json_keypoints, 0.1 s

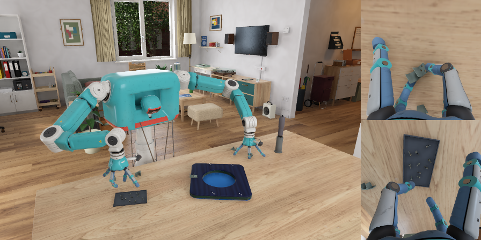R 386 -329 100, 0 0 -100, 42 -91 0, 37, tips 0 -25 123, 96 0 109, 0 26 123, -94 0 111. L 465 461 14, 5 4 -100, 63 -78 0, 29, tips 0 21 123, 87 0 116, 0 -22 122, -86 0 116. Base. Camera 1311 -671 703, -77 56 -32, 59 80 -2
{"right": {"points": [386.2, -329.0, 220.0, 374.0, -303.0, 100.0, 398.1, -355.2, 100.0], "thumb": [0.0, -25.3, 123.4], "index": [96.0, 0.0, 108.6], "middle": [0.0, 25.5, 123.3], "ring": [-93.6, 0.0, 110.9]}, "left": {"points": [459.4, 456.0, 133.4, 480.4, 441.6, 13.6, 449.8, 479.8, 13.7], "thumb": [0.0, 20.5, 122.6], "index": [86.7, 0.0, 116.2], "middle": [0.0, -21.8, 122.4], "ring": [-86.3, 0.0, 116.2]}, "base": [0.0, 0.0, 0.000]}

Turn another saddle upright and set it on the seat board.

{"right": {"points": [385.9, -328.8, 219.8, 373.7, -302.8, 99.8, 397.8, -355.1, 99.8], "thumb": [0.0, -25.0, 123.3], "index": [95.6, 0.0, 108.8], "middle": [0.0, 25.4, 123.3], "ring": [-96.3, 0.0, 108.2]}, "left": {"points": [460.6, 456.6, 132.0, 474.6, 446.9, 12.0, 453.4, 473.3, 12.2], "thumb": [0.0, 18.5, 121.9], "index": [90.6, 0.0, 113.0], "middle": [0.0, -18.8, 121.3], "ring": [-86.8, 0.0, 115.8]}, "base": [0.2, 0.0, 0.000]}
